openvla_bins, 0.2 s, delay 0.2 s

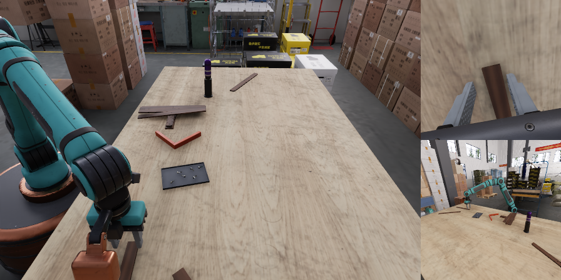R -197 242 593, 1 82 58, 100 -1 -1, 46. Base. Camera 572, -1 -82 -58

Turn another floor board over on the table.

129 130 132 128 126 128 97 128 128 128
